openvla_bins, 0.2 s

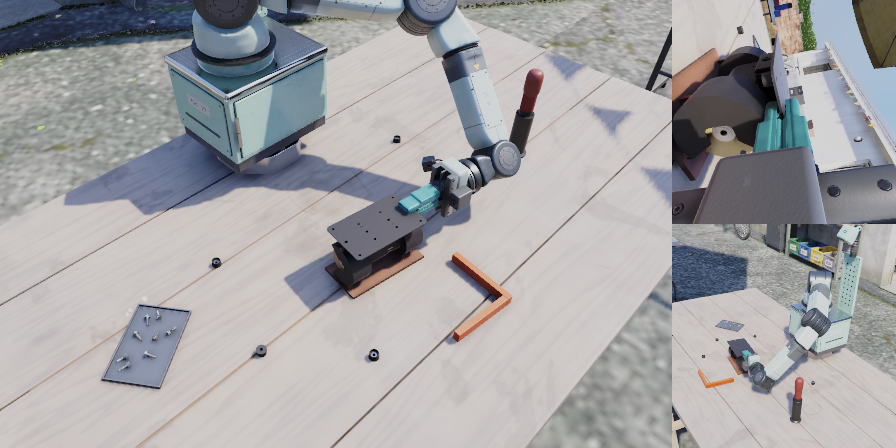R 128 -27 1032, -81 42 -41, -1 -71 -71, 5. Camera 814, -1 -71 -71

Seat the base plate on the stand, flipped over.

129 127 128 128 128 128 21
